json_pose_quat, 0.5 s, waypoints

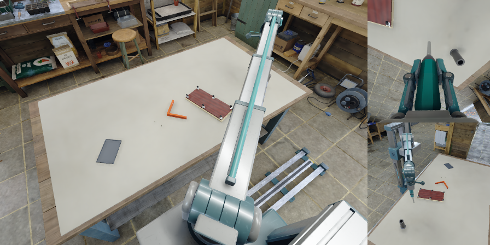R 579 -754 288, -1 0 -100, 55 -84 -1, 28. Base. Camera 18 130 902, 51 -33 -79, -54 -84 0
{"arm": {"position": [0.579, -0.754, 0.288], "rotation": [0.003, -0.958, -0.286, 0.004], "gripper": 0.028}, "base": [0.000, 0.000, 0.000]}

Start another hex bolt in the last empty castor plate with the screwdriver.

{"arm": {"position": [0.606, -0.547, 0.292], "rotation": [0.006, -0.970, -0.242, 0.005], "gripper": 0.000}}
